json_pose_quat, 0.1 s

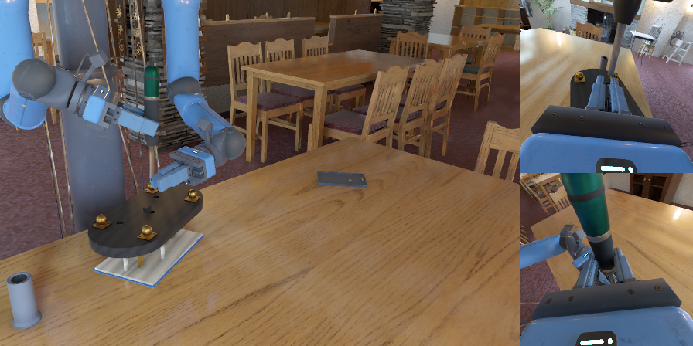R 437 -43 297, 39 82 -41, 90 -43 0, 30. L 434 -30 168, 25 -96 -15, -97 -26 1, 12. Base. Camera 1291 -403 573, -74 55 -38, 58 81 3
{"right": {"position": [0.437, -0.043, 0.297], "rotation": [0.290, -0.709, -0.448, -0.460], "gripper": 0.030}, "left": {"position": [0.434, -0.030, 0.168], "rotation": [0.399, 0.603, -0.460, 0.515], "gripper": 0.012}, "base": [0.000, 0.000, 0.000]}

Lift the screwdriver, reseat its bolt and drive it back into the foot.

{"right": {"position": [0.437, -0.043, 0.298], "rotation": [0.291, -0.709, -0.448, -0.460], "gripper": 0.000}}
